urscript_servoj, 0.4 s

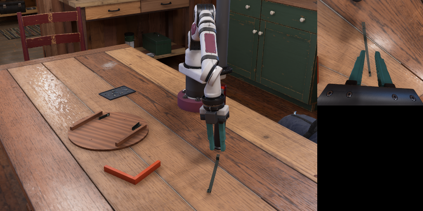R joints -59 53 68 -11 67 3, 245 459 849, -8 9 -99, -55 83 12, 24. Camera 964 1347 1509, -45 -79 -41, -86 50 -2
servoj([-1.0279, 0.9178, 1.1930, -0.1877, 1.1741, 0.0452])
rq_move(178)

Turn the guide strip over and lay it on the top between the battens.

servoj([-1.0734, 1.0372, 1.1158, -0.3209, 1.1595, -0.0243])
